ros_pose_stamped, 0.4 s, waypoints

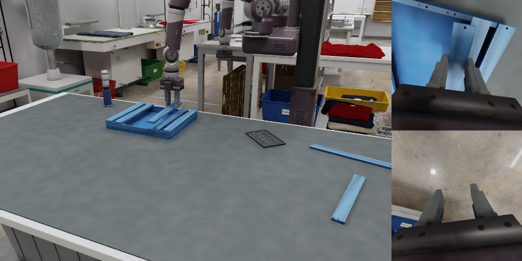R 382 -330 100, 0 0 -100, 87 50 0, 50. L 374 381 77, 0 0 -100, -100 -4 0, 32. Base. Camera -286 1623 532, 37 -85 -38, -92 -40 0
right_pose: {position: {x: 0.3819, y: -0.3298, z: 0.1000}, orientation: {x: -0.501, y: -0.865, z: -0.001, w: 0.001}}
right_gripper: {position: 0.0497}
left_pose: {position: {x: 0.3741, y: 0.3806, z: 0.0773}, orientation: {x: -0.721, y: 0.693, z: 0.000, w: 0.000}}
left_gripper: {position: 0.0317}
base: {forward: 0.0000, left: 0.0000, turn_left: 0.000}

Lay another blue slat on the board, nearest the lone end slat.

right_pose: {position: {x: 0.3816, y: -0.3295, z: 0.1002}, orientation: {x: -0.501, y: -0.865, z: -0.001, w: 0.000}}
left_pose: {position: {x: 0.3947, y: 0.3694, z: 0.0605}, orientation: {x: -0.709, y: 0.706, z: 0.001, w: 0.000}}
left_gripper: {position: 0.0216}
base: {forward: -0.0002, left: 0.0000, turn_left: 0.000}
